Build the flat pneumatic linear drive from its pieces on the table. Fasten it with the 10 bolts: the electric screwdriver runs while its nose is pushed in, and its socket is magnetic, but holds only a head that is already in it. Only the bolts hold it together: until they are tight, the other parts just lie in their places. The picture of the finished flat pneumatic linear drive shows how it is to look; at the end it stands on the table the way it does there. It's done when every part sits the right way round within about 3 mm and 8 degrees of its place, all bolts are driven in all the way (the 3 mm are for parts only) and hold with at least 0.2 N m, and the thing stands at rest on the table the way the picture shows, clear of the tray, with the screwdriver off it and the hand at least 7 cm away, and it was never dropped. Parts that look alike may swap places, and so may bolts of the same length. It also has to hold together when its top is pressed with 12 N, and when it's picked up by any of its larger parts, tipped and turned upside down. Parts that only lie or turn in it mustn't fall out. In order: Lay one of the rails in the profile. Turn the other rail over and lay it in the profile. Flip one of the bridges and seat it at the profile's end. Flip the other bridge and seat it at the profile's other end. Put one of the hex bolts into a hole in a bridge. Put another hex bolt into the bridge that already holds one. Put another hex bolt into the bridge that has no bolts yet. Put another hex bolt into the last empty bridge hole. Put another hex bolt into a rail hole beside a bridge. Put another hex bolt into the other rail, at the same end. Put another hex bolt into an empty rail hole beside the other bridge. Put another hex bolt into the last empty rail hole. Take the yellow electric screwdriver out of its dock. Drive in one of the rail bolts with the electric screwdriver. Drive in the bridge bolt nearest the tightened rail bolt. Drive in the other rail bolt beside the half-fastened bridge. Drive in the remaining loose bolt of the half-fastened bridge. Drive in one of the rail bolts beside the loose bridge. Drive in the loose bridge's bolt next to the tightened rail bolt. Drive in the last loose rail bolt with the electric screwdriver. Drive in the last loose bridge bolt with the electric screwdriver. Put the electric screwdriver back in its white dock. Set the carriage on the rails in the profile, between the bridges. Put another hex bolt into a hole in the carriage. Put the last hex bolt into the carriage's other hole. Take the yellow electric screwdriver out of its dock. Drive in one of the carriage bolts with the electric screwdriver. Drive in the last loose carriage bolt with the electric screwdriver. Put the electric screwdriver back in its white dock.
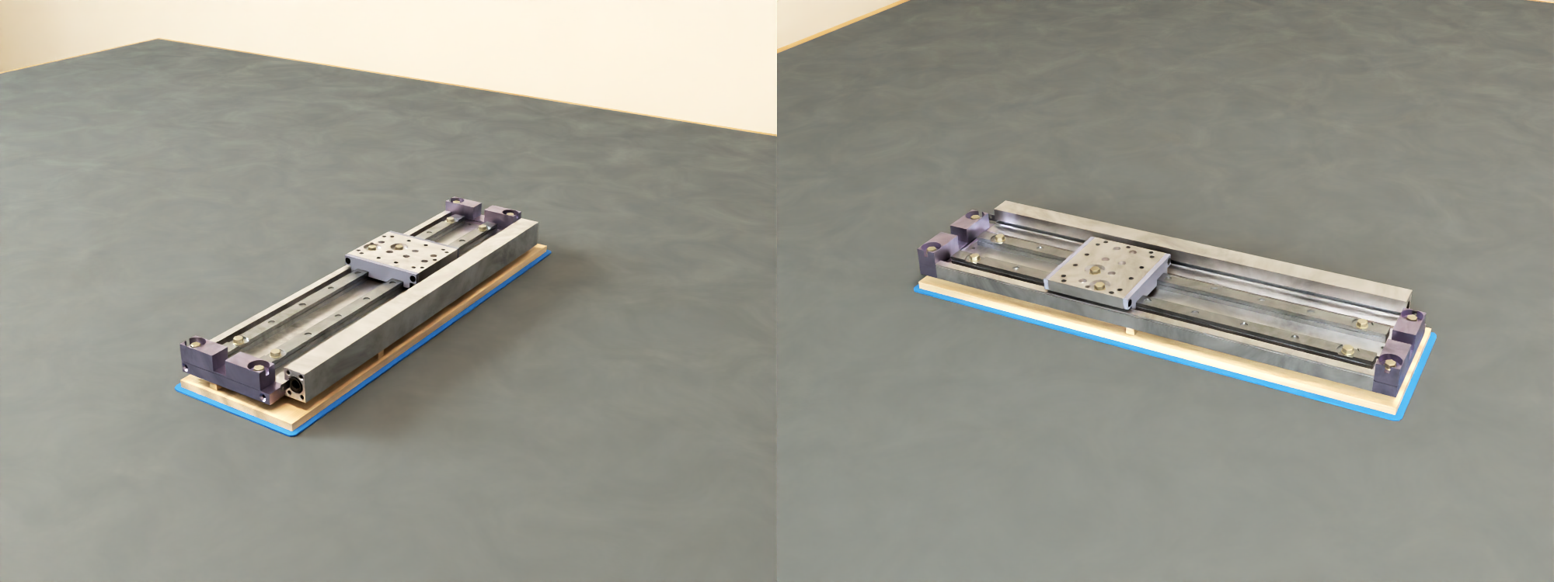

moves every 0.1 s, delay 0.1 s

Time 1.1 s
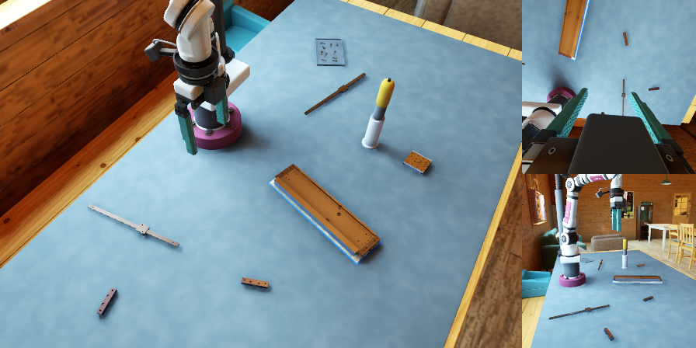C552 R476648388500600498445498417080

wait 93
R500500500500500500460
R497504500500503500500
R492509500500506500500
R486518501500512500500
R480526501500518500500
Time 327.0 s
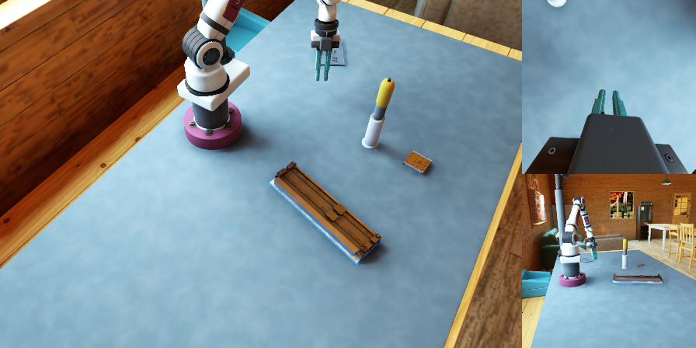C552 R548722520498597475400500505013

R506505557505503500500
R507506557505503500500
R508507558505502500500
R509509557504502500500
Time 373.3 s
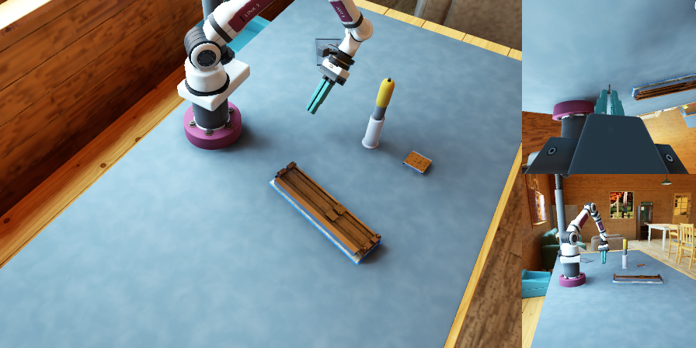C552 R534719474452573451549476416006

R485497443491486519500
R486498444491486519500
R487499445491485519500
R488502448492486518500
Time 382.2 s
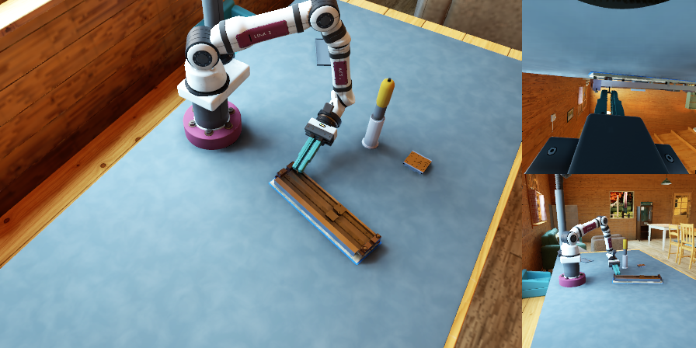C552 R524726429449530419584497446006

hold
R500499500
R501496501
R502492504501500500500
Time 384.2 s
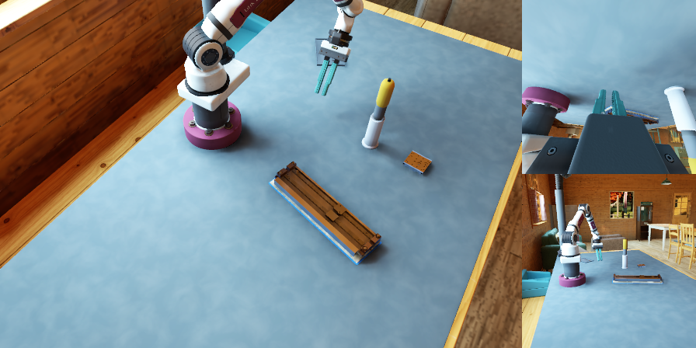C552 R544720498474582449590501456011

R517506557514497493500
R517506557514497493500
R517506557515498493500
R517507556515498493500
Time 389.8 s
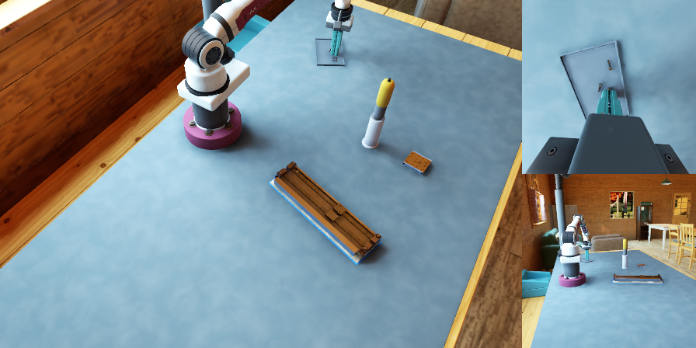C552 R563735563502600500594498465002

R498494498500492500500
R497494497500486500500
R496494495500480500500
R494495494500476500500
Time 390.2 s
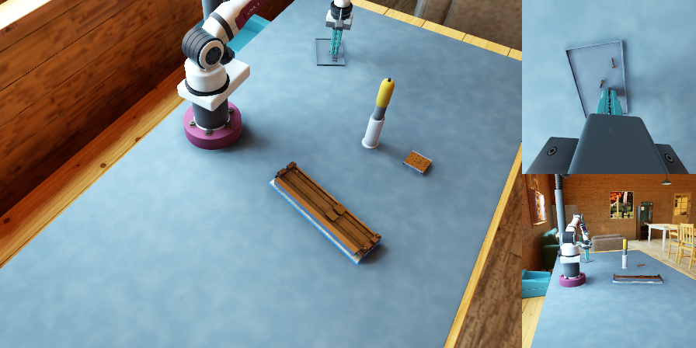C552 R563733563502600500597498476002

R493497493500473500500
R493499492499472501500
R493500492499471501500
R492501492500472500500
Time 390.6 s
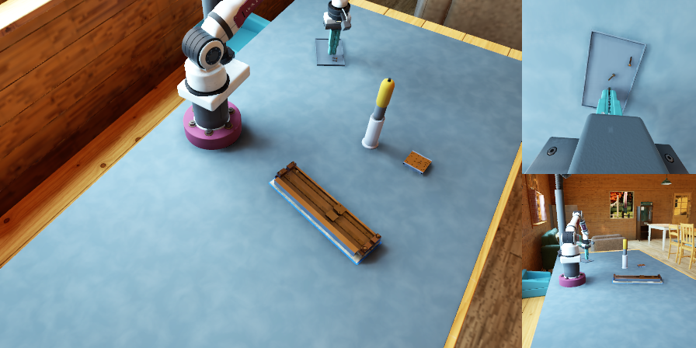C552 R560732560502600501599498514002

R493502493500474500500
R494503494500477500500
R495504495499482500500
R497505497500489500500
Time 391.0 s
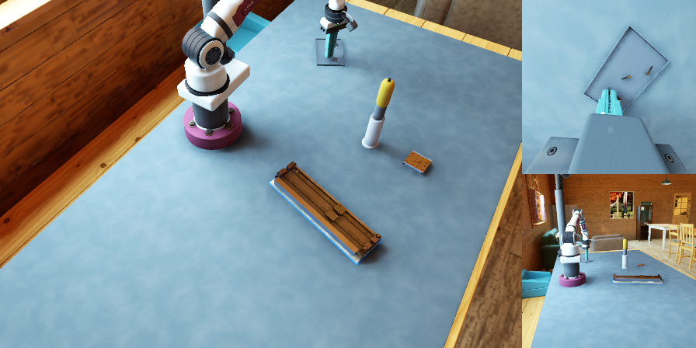C552 R557732556501600502586498550002

R499506499500494500500
R500505499
R500503500
R500502500500500500515
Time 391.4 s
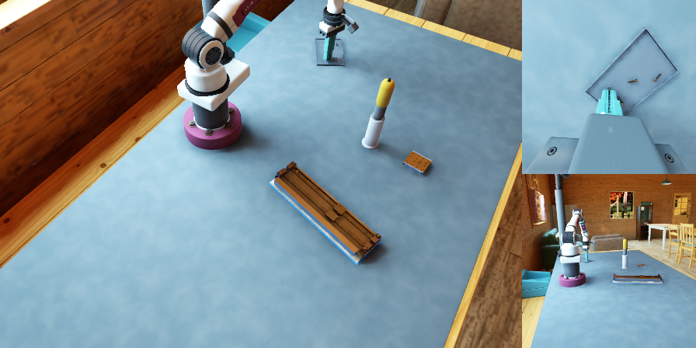C552 R557735556501600502580498560002

R500501500500500500507
hold
hold
hold
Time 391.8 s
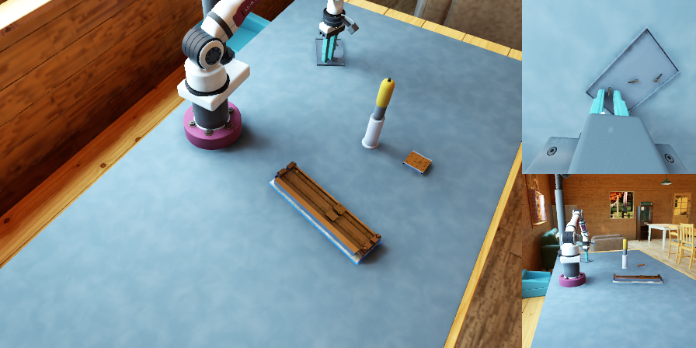C552 R557735555501600502580498560010

hold
hold
hold
hold
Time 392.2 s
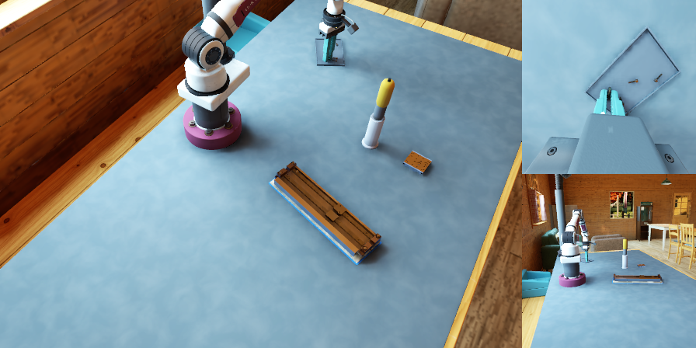C552 R557735555501600502580498560007

hold
hold
hold
hold
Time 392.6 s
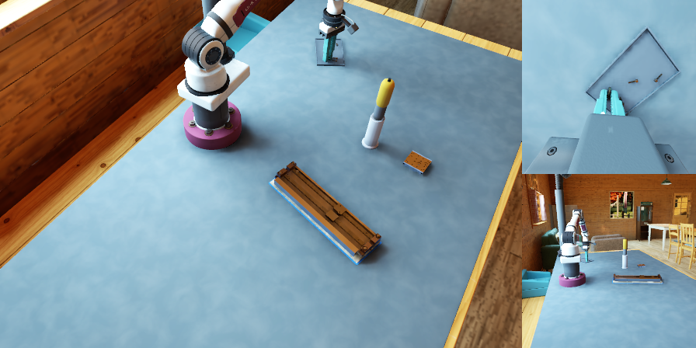C552 R557735555501600502580498560007

hold
hold
hold
hold
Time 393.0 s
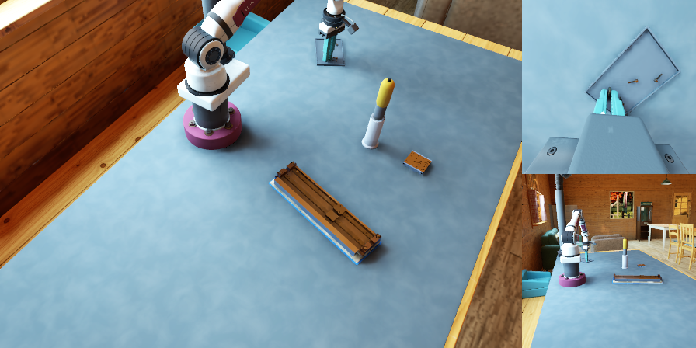C552 R557735555501600502580498560007

hold
hold
hold
hold
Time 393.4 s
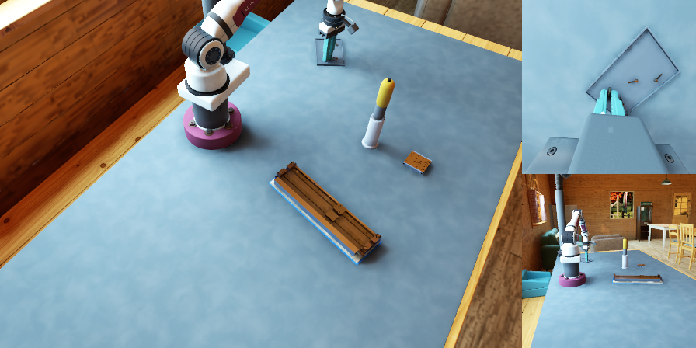C552 R557735555501600502580498560007

hold
hold
hold
hold
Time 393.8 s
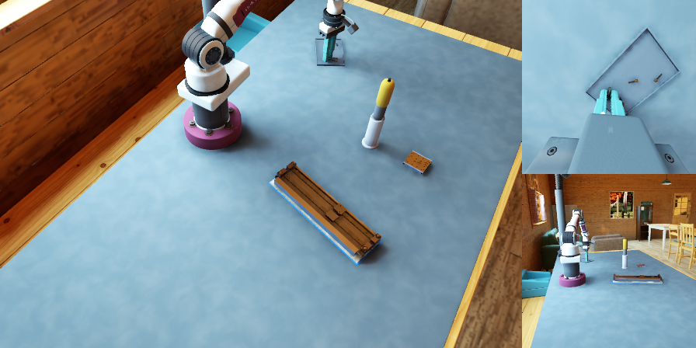C552 R557735555501600502580498560007

hold
hold
hold
R500499500
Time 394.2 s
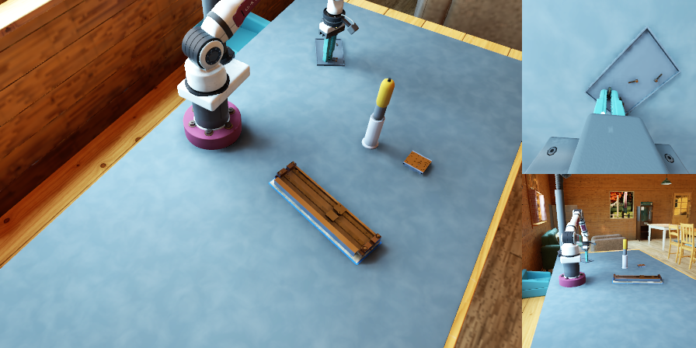C552 R557735555501600502580498560007

R500496500
R500492500499500499500
R499489500496500497500
R499489500491500494504
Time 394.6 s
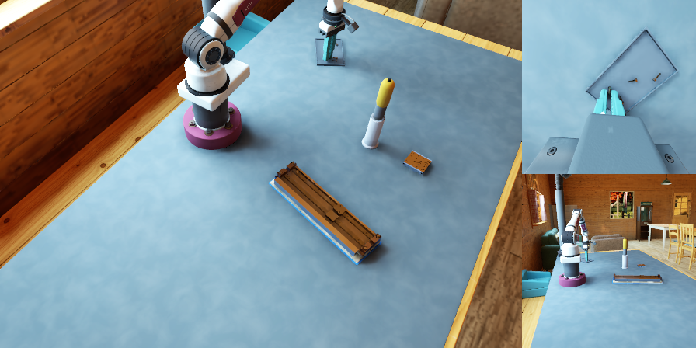C552 R557733555502600501580498560007

R499490501486500490500
R500493501483500488500
R500495501480500486500
R499497501479500484500
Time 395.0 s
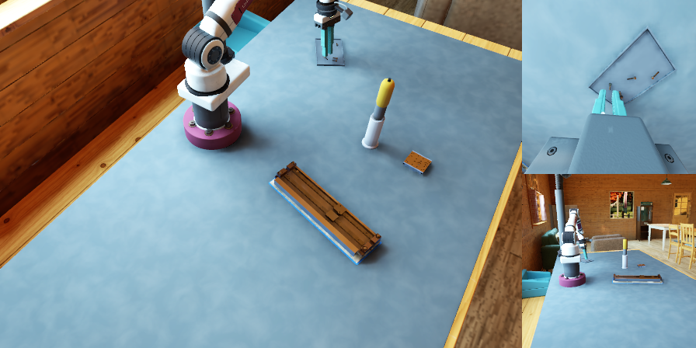C552 R556729556514598484580498560011

R499497501479500483500
R500497502479500483500
R499498502479500484500
R499501502481500486500
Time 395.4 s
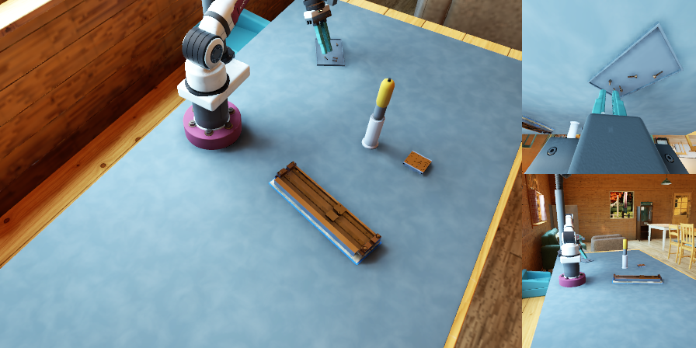C552 R556728556535583457580498561011

R499504501485500489500
R499505501490500492500
R499506500494500496500
R500505500497499498500
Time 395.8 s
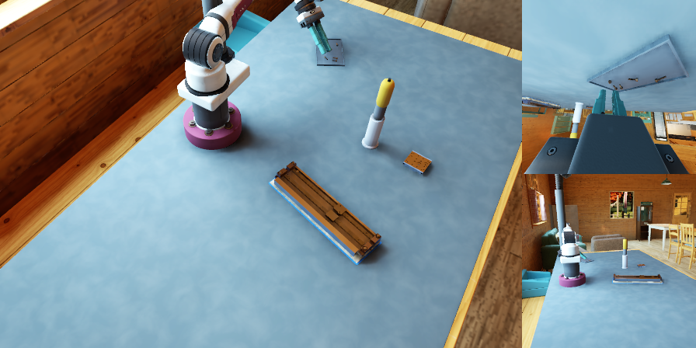C552 R556728557548565440579497561011

hold
R500501500500500500500
hold
hold
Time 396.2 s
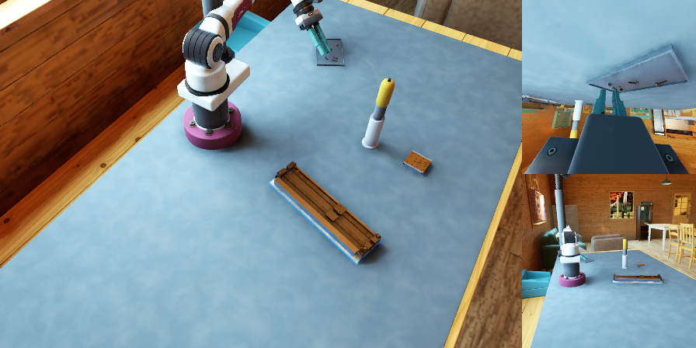C552 R556730557549562439579498561011

hold
hold
hold
hold
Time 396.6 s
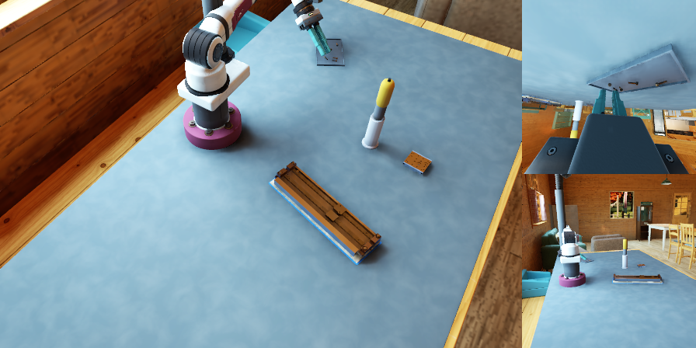C552 R556730557549562439579498561011

hold
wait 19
R500501500
R501503500
R501505500500501500500
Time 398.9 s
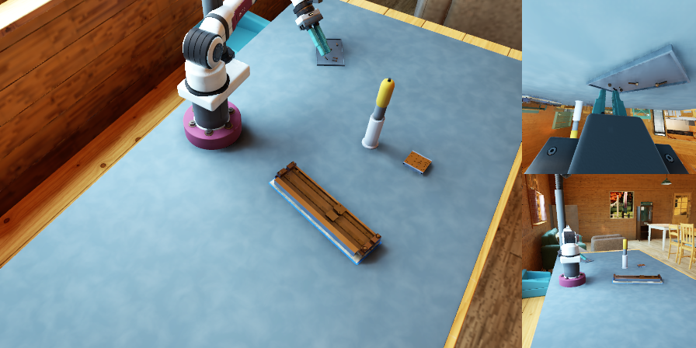C552 R556730557549562439579498561011

R501506500
R501506500
R500505500
R500504500
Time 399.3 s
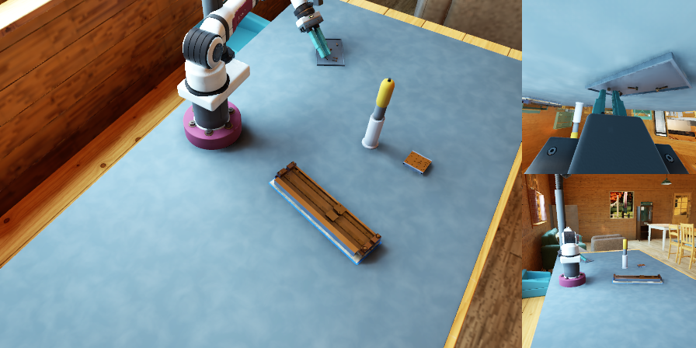C552 R556733557548562438580498560011

hold
R500501500500500500488
hold
hold
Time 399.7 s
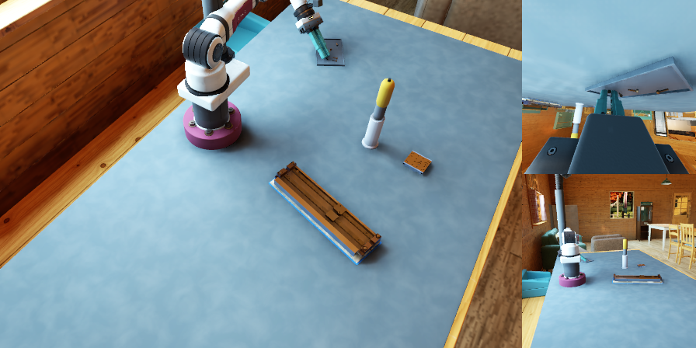C552 R556733557548562438580498560006

hold
R500500500
R500497500
R500493500
R500490499
R499490498
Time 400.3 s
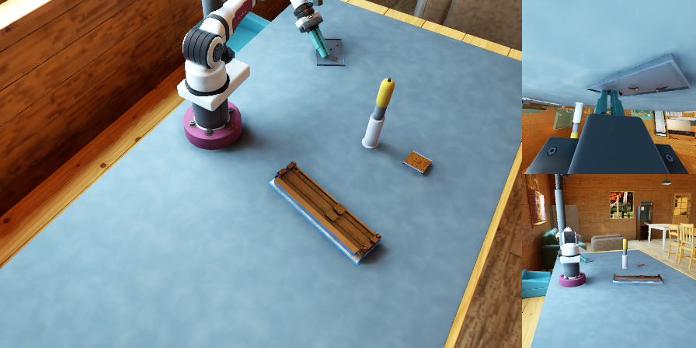C552 R556732557548562439580498560006

R498492497
R498495497
hold
hold
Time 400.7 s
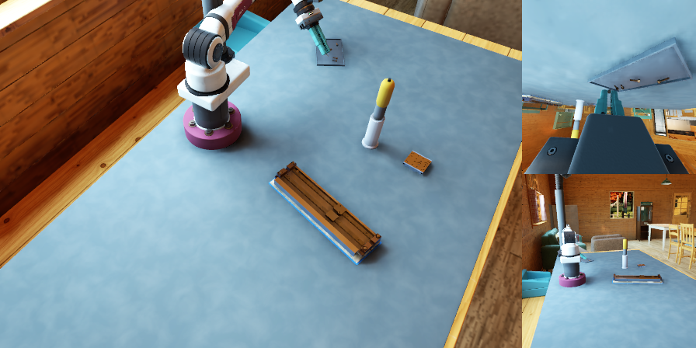C552 R555729556548562439580498560006

hold
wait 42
R500500499
R498499494500501502500
R497498487500503505500
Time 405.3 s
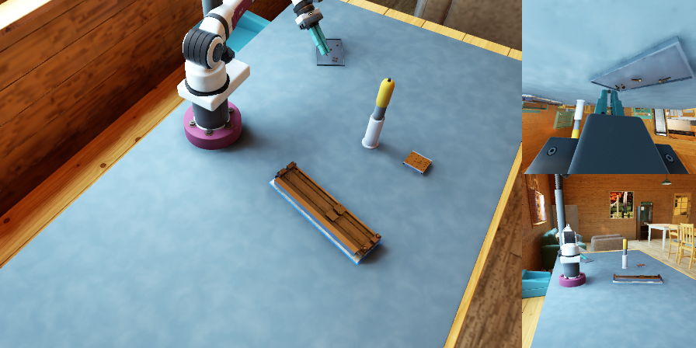C552 R555729555547563438580499560006

R494496475500505509500
R491494464501508513500
R488493456502511516500
R485494451503513519500
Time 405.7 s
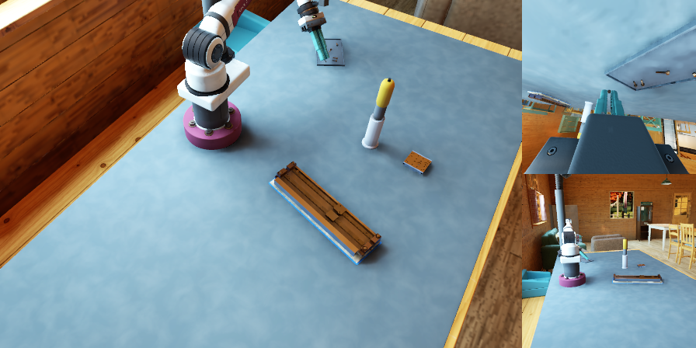C552 R553727544534569436584509554006

R484493449505514520500
R483493449507515520500
R483494449509515519500
R482494448512516518500
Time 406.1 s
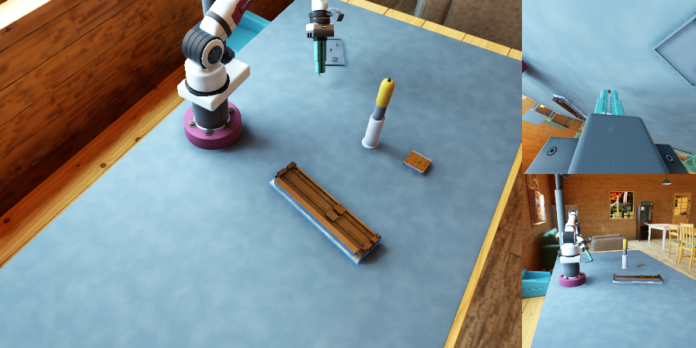C552 R546724523501580440588529539006

R481494449514516516500
R481494451516517514500
R480493453517518511500
R479493454518519509500
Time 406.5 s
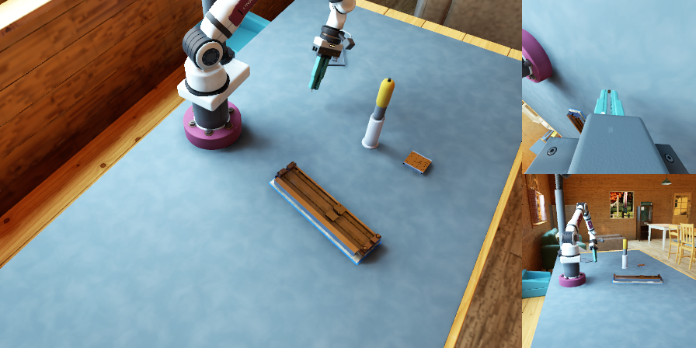C552 R539722502471588462588540526006

R478495455519519506500
R479497455520520503500
R482498456519521500500
R484498458518521497500
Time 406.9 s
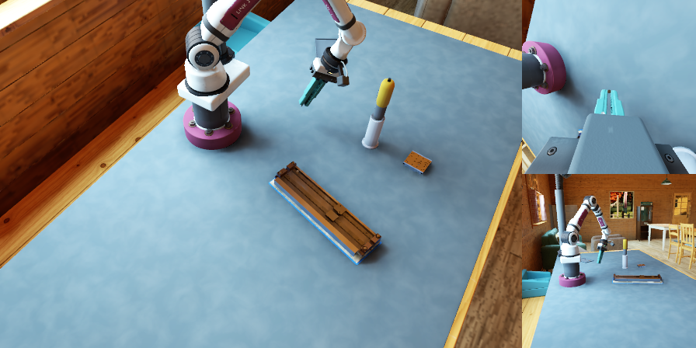C552 R530720483459591500591541512006

R486498458516522494500
R487498457514523492500
R488499456511524490500
R489500456509524488500
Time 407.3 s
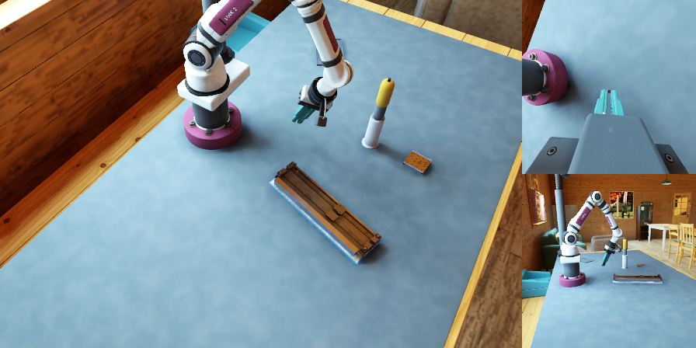C552 R524720466474591534595531490006

R490501456506524488500
R491502455503525488500
R492503453501526488500
R492504451499526488500
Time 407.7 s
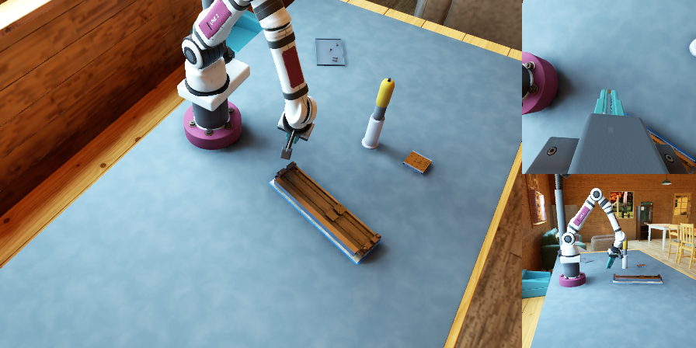C552 R520720445510588546587514454006

R493506452497525490500
R494508455496522492500
R496510464496518494500
R497511474497513496500
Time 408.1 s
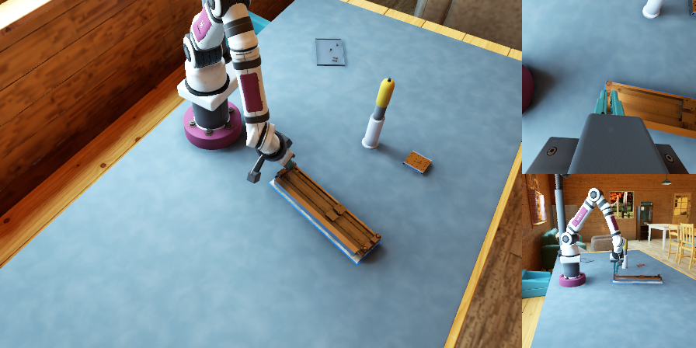C552 R518723429533587538571503430006

R499510485498507498500
R500508494
R500505499
R500502500
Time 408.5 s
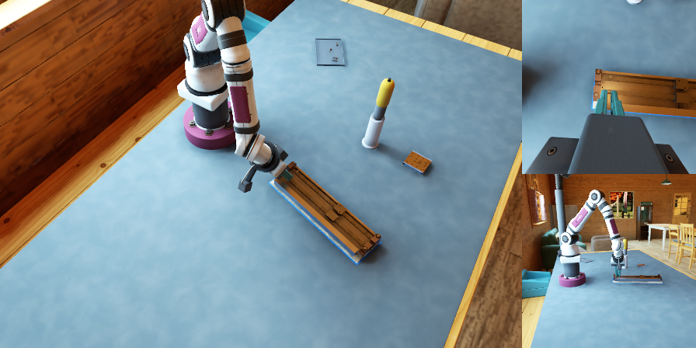C552 R517727424539586533565500424006

hold
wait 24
R501501500
R502503501
R502504501499501500500
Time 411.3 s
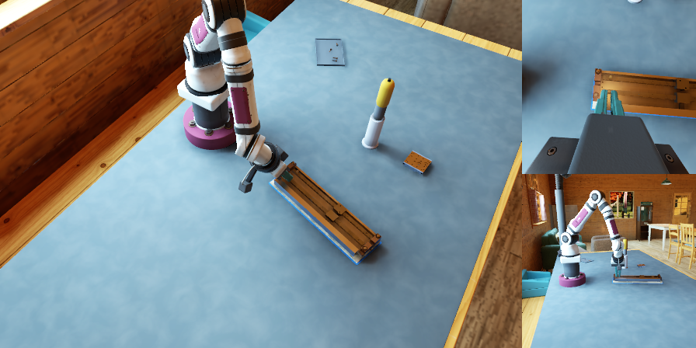C552 R518727423538586532565500424006

R501503501
R500503500500500500500
R499503500
R499503500
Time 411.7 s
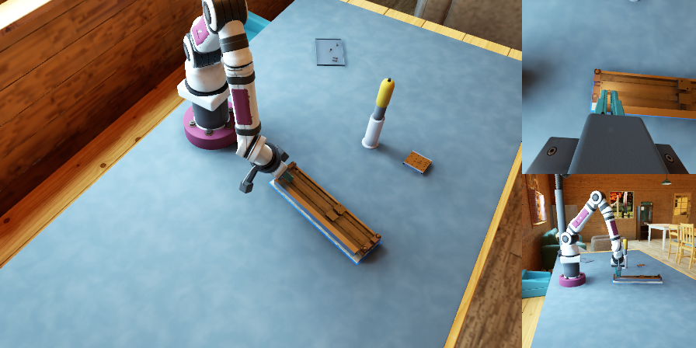C552 R518728424539586532565499424006

hold
hold
hold
hold
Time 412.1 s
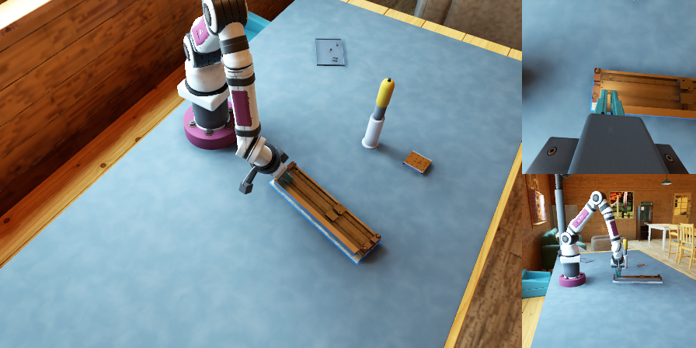C552 R518729424539587532564499424006

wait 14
R500500500500500500515
R500500500500500500504
hold
hold
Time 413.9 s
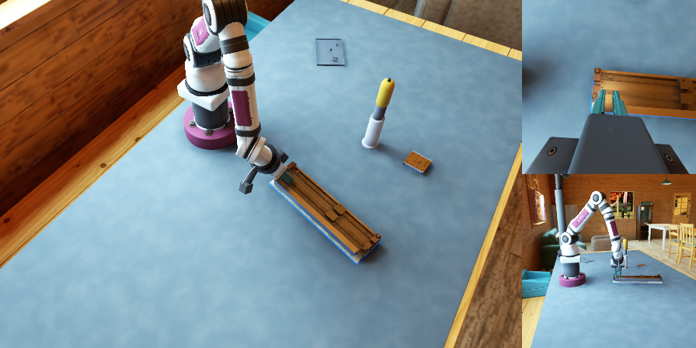C552 R518729424539587532564499424017

hold
R501497500
R501494501501501501500
R505490506502503503500
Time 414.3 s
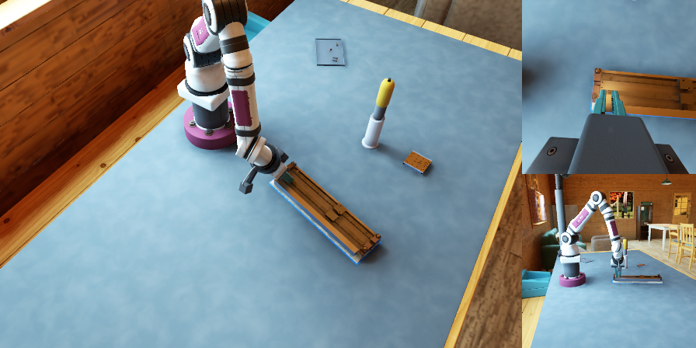C552 R518729424539587532565499424010

R509486512505505505504
R515485521508509509500
R521487528511513513500
R525491535512516516500
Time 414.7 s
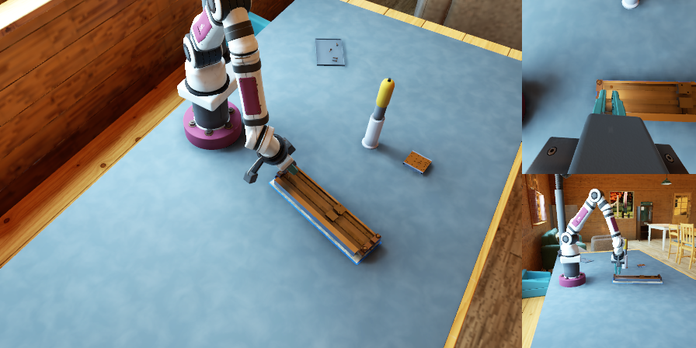C552 R523723430533588535556512418014

R527494539512518518497
R527496541510520520500
R527496541508520521507
R526497542506520521500
